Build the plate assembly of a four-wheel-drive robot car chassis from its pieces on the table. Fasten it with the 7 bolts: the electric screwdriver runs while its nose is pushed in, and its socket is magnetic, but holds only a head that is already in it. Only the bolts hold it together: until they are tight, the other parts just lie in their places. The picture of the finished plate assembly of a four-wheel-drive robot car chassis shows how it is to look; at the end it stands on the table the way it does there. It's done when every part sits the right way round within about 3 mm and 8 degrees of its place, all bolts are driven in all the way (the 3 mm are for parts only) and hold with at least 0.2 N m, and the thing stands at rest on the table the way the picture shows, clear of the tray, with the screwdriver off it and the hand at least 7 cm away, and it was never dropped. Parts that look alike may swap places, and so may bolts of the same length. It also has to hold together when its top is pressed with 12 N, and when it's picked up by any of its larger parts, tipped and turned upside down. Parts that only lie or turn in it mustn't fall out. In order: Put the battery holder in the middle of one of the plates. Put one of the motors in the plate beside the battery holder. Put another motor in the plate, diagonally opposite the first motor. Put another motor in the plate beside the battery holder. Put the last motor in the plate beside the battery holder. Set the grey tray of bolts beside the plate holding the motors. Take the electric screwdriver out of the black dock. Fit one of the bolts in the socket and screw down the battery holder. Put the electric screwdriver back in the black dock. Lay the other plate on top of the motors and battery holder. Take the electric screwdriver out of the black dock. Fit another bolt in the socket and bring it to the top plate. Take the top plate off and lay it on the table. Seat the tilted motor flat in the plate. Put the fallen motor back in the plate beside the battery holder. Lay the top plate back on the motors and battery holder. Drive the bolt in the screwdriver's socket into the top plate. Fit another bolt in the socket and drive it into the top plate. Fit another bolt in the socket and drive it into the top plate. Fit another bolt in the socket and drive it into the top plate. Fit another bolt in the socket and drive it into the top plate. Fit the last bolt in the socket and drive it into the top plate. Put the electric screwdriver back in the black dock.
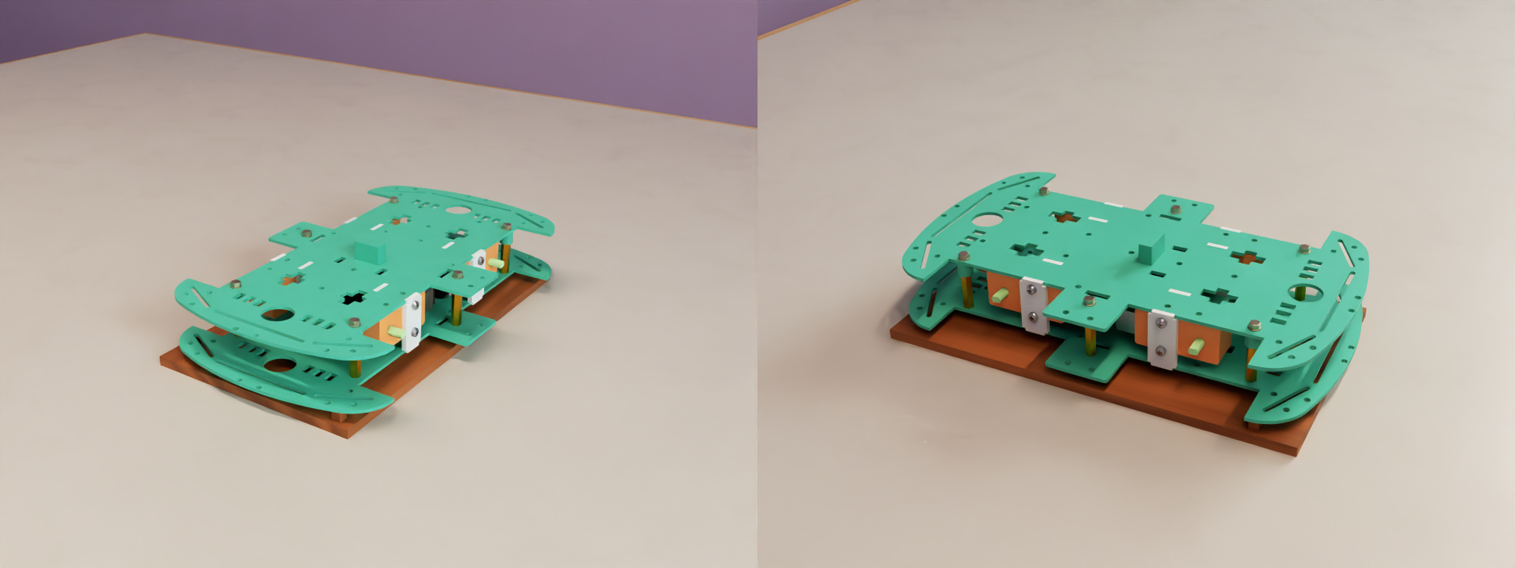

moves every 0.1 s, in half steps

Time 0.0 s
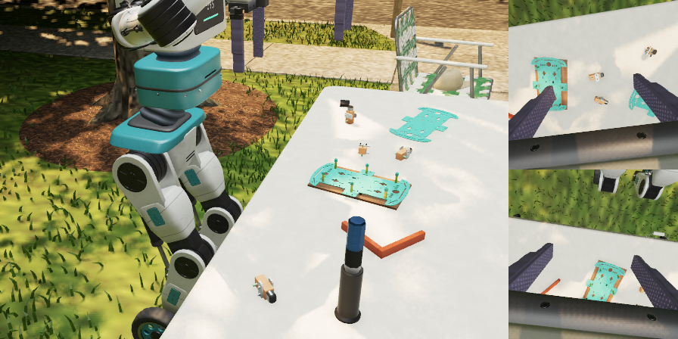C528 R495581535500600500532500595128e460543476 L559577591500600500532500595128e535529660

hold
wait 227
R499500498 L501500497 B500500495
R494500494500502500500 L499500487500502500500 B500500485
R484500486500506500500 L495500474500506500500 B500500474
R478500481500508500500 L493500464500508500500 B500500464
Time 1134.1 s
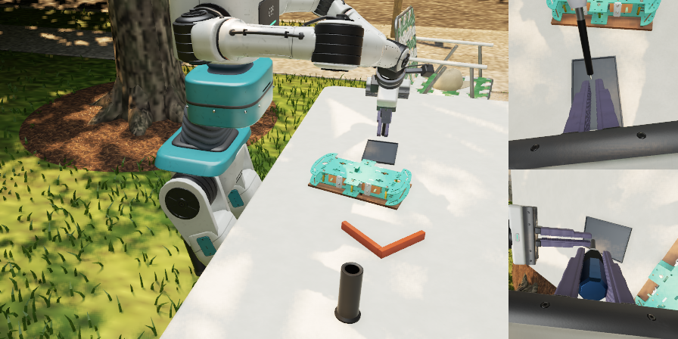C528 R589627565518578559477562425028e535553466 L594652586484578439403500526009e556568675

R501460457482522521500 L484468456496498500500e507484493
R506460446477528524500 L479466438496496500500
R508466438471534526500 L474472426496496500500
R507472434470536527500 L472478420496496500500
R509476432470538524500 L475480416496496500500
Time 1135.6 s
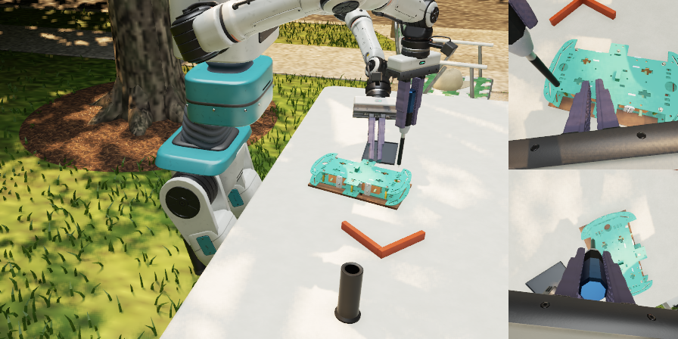C528 R592620531500600498413499450028e539531484 L577648537488571431401500517009e573568650

hold
hold
hold
hold
hold
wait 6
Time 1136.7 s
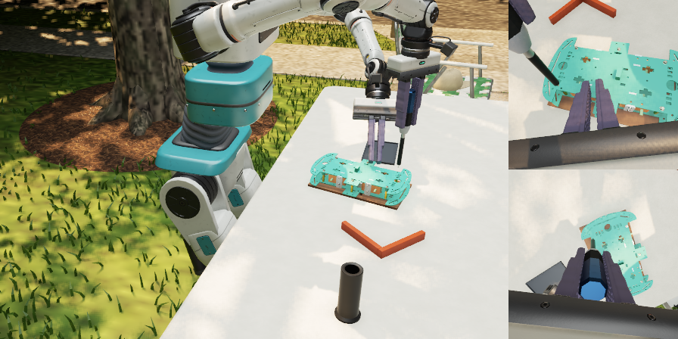C528 R592620531500600498413499450028e539531484 L578649537488571430401500517009e573568650

hold
hold
hold
hold
hold
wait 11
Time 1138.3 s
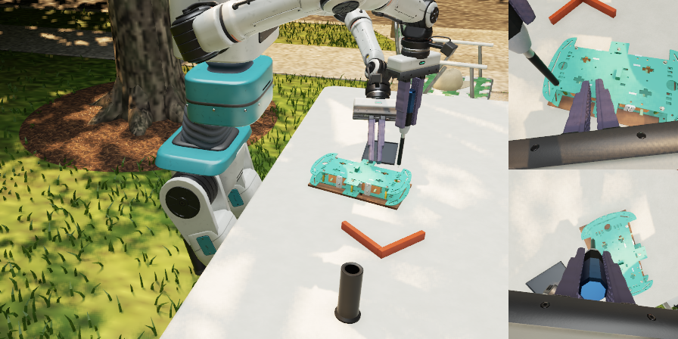C528 R592620531500600498413499450028e539531484 L578649537488571430401500517009e573568650

hold
hold
hold
hold
hold
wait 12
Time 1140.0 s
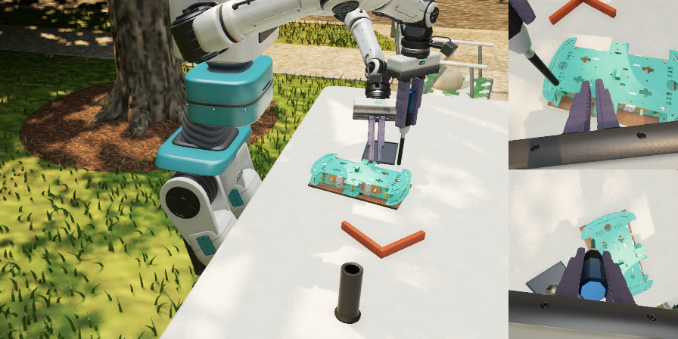C528 R592620531500600498413499450028e539531484 L578649537488571430401500517009e573568650

hold
hold
hold
hold
hold
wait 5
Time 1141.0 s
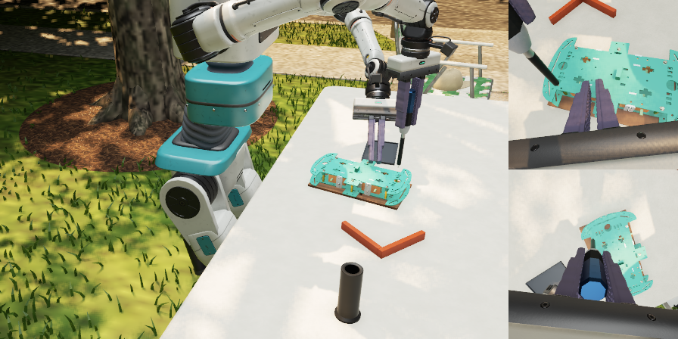C528 R592620531500600498413499450028e539531484 L578649537488571430401500517009e573568650

hold
hold
hold
hold
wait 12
R500500500
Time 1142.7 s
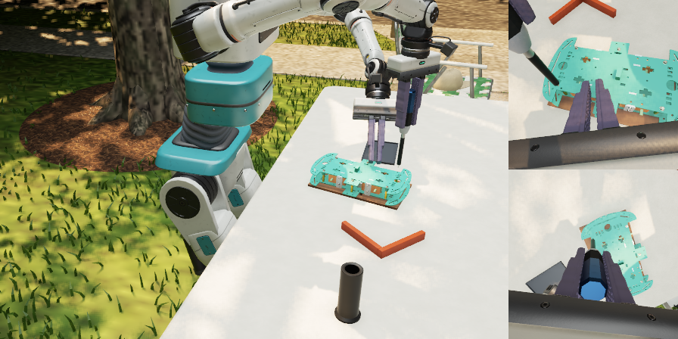C528 R592620531500600498413499450028e539531484 L578649537488571430401500517009e573568650

R500504500 L500504500
R500508500 L500508500
R500510500 L500510500
R500510500 L500510500
R500506500 L500510500499500498500
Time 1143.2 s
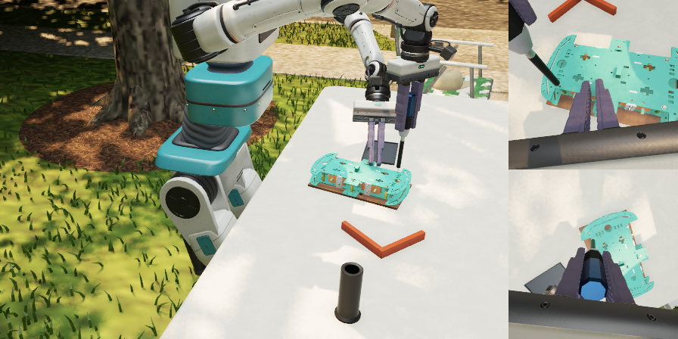C528 R592622531500600498413499450028e539532484 L578651537488571430401500517009e572570650

R500502500 L500508500
hold
R500502500
hold
hold
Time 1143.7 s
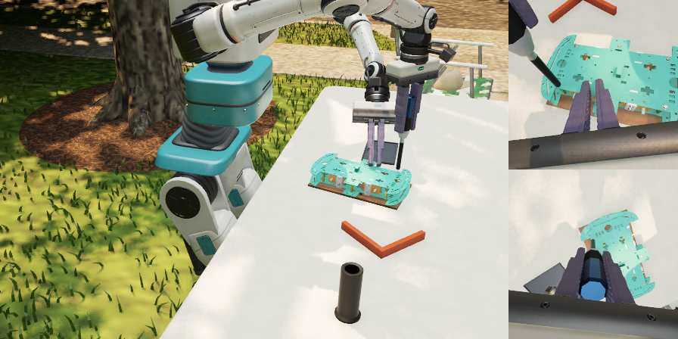C528 R592623531500600498413499450028e539533484 L578651537489570430401501517009e572570650

R498498501
hold
R501498497
R502498496
R504498500
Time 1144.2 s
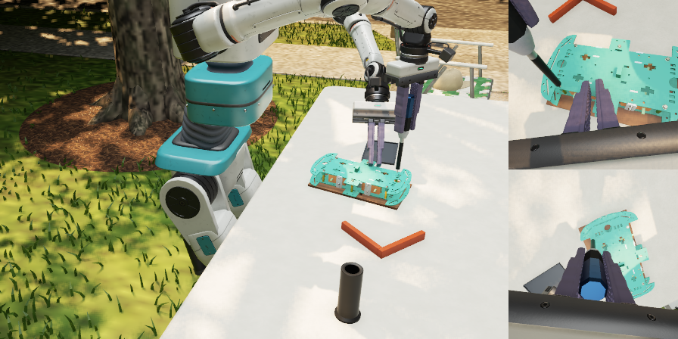C528 R592623531500600498413500450028e539532484 L578651537489570430401501517009e572570650

R502500503
R499500503
R497500499
hold
R501500497
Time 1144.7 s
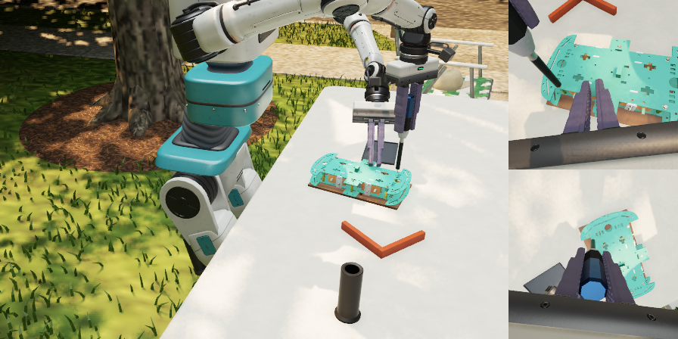C528 R592623531501600498413500450028e539532484 L578651537489570430401501517009e572570650

R503500498
R503500501
R499498503
hold
R498500501
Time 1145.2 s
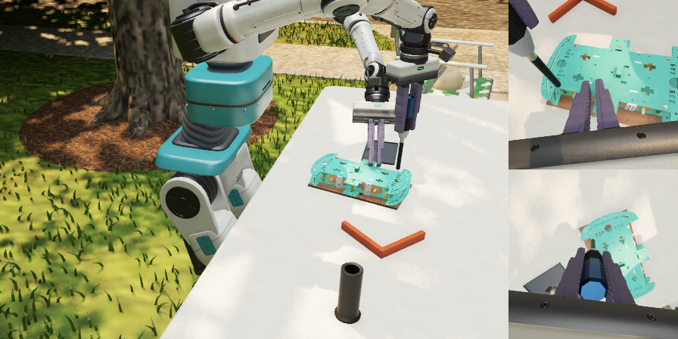C528 R592623531501600498413499450028e539532484 L578651537489570430401501517009e572570650

R499502498
hold
hold
R500500500
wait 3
R500496500
